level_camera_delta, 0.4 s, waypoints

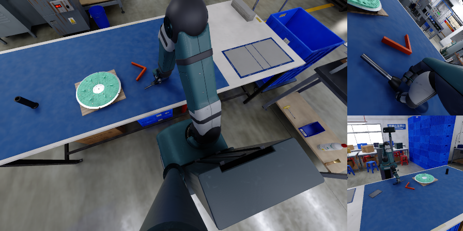R -109 697 542, 4 100 2, -51 0 86, 24, tips 15 29 123, 21 67 125, 4 68 125. Base. Camera 721, 0 93 36, 100 0 0

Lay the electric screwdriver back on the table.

R501504500500500500485t503521493i500486496m500492498 B500500500
